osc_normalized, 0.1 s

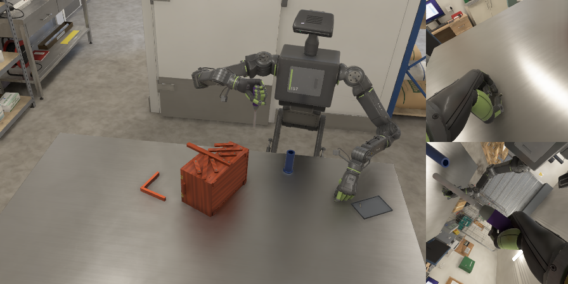R 471 -142 1170, 74 66 -11, -67 74 -8, 0, tips 36 63 103, 20 37 69, 5 36 68, -9 33 64, -22 38 54. L 513 220 759, 0 -29 -96, -100 0 0, 1, tips 18 -35 106, 18 -59 108, 7 -43 74, -10 -40 66, -21 -39 60. Base. Camera 1984 52 2090, -77 -21 -60, -27 96 1

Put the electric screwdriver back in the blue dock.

[0.000, 0.000, 0.000, 0.000, 0.000, 0.000, 1.00, 0.000, 0.000, 0.000, 0.000, 0.000, 0.000, 0.007, 0.000, 0.000, 0.007, -0.001, 0.005, 0.000, 0.000, 0.000, 0.000, 0.000, 0.000, 0.000, 0.000, 0.000, 0.98, 0.000, 0.000, 0.000, 0.000, 0.000, 0.000, 0.000, 0.000, 0.000, 0.000, 0.000, 0.000, 0.000, 0.000, 0.000, 0.000, 0.000, 0.000]
